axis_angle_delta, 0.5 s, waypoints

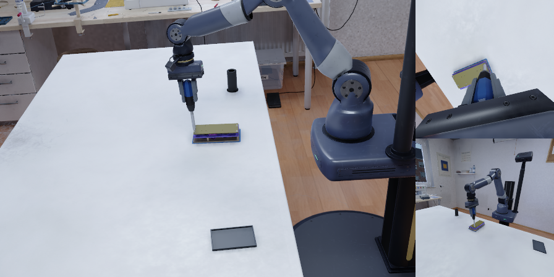R 570 -96 160, -5 11 -99, 98 -16 -7, 28. Base. Camera 447 1427 900, 4 -86 -51, -100 0 -8

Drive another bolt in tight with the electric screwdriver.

position: 0.1 -0.1 -0.4; rotation: 0.93 0.37 0.07 0.8; gripper: 0.0
base: 0.0 0.0 0.0
